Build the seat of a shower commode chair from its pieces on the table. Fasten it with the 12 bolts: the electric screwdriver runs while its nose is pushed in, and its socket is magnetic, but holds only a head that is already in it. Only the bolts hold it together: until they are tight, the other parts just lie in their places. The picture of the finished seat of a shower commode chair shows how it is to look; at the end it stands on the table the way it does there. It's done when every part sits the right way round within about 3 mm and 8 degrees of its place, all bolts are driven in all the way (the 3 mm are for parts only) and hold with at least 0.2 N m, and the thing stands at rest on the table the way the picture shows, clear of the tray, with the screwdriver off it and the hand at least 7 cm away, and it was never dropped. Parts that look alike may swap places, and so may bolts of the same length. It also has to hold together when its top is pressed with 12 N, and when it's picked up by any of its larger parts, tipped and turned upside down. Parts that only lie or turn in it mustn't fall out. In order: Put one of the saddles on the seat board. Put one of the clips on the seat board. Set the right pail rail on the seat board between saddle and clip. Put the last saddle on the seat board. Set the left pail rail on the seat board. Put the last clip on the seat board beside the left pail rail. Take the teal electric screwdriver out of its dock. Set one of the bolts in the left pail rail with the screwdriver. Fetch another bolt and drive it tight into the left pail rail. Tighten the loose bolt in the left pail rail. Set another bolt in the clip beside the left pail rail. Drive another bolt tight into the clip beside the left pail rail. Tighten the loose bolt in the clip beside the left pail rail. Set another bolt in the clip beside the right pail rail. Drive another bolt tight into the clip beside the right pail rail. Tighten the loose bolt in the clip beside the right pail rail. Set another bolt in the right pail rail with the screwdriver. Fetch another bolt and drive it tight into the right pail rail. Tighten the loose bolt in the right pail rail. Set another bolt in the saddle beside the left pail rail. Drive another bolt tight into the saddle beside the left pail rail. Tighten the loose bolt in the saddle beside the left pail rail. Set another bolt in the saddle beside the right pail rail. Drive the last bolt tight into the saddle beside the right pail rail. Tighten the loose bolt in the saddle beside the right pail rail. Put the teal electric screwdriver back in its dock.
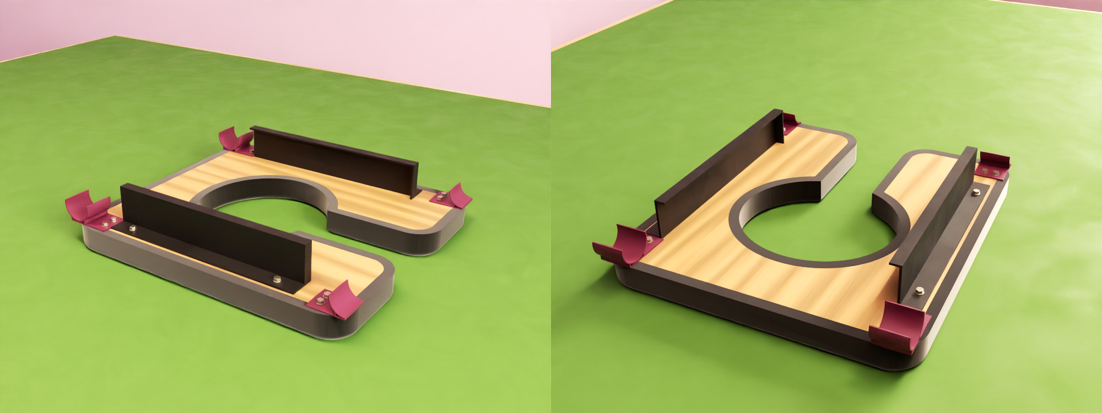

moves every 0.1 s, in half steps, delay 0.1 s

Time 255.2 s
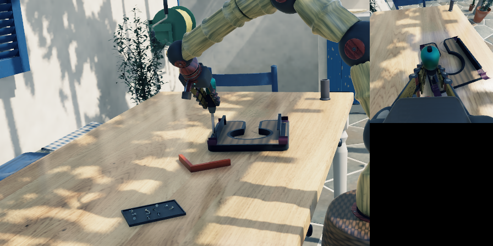C515 R511605702531570565590501456030e564513596

hold
hold
hold
hold
hold
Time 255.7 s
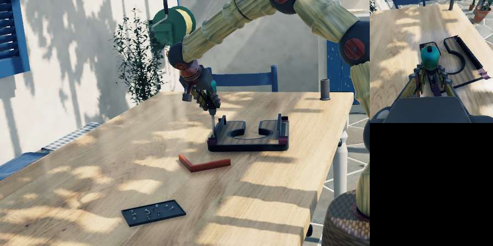C515 R512606702531570565590501456030e564514596

hold
hold
hold
hold
hold
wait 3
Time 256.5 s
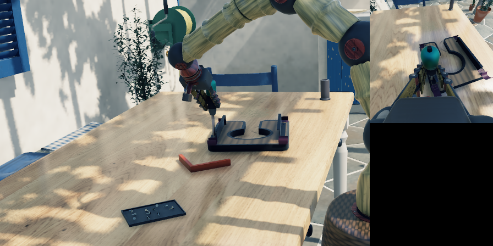C515 R512606702531570565590501456030e564514596

hold
hold
R501494496
R503494494
R504496496
R506496497
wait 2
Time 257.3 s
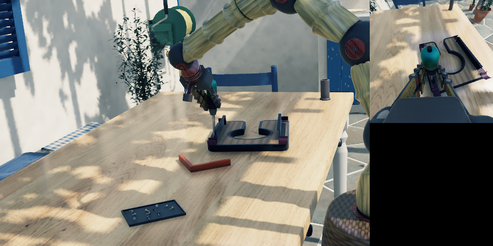C515 R512606702531570565590501456030e564514596

R501496496
hold
R501494496501500499500
hold
R500496497
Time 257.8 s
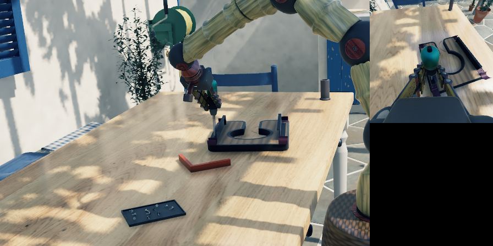C515 R512606702531569565590501456030e564514596

R500498497
R500500497
R501498496
R501498496
R500498497
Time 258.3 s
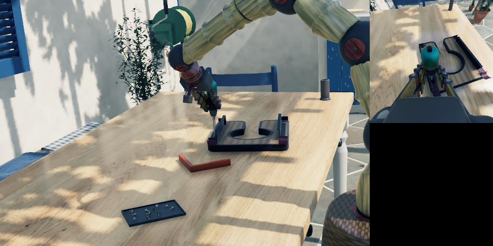C515 R512607702531569565590501456030e564514596

hold
R500496497
R501496496
R503496494
R504496496
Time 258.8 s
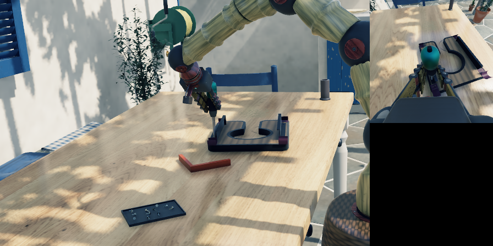C515 R512607702531569565590501456030e564514596

R504494498
hold
R501496499
hold
R500496497
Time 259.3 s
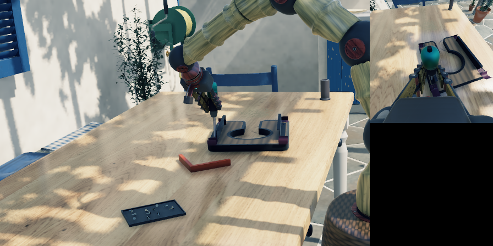C515 R513608702531569565590501456030e564514596

R500496494
hold
R501498496
hold
R501498499
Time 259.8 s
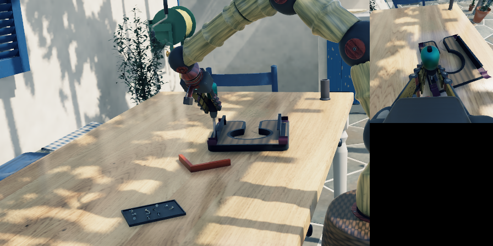C515 R512608702531569565590501456030e564514596

R500494497
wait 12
R501496499
R501498499
hold
R503500497
hold
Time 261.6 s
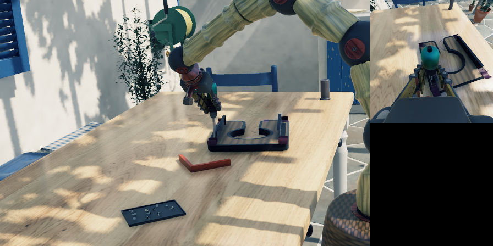C515 R512608702531569565590501456030e564514596

R500500497
R499500499
R500500497
hold
R504498496
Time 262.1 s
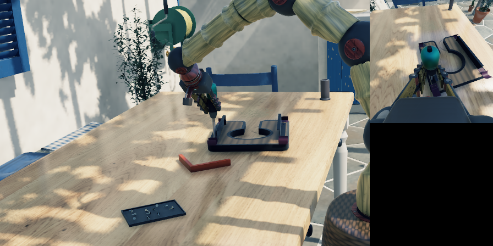C515 R512608702532569565590501456030e563515596

hold
hold
R504498498
R503498500
R500498500
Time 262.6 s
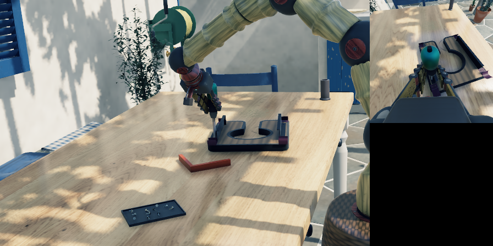C515 R512608702531569565590501456030e564514596

hold
R500498497
R501498496
R503498494
hold
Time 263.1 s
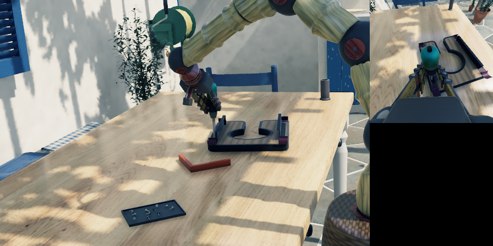C515 R512608702531569565590501456030e563515596

R503498497
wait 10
R504500498
R504504498
R504506498
hold
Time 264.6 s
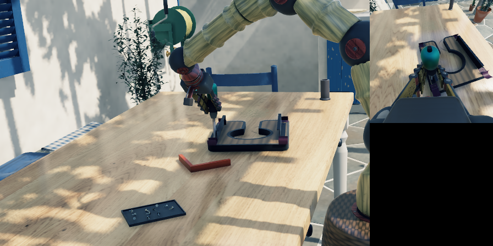C515 R512609702531569566590502456030e564514596

R503504500
hold
R504504498
hold
hold
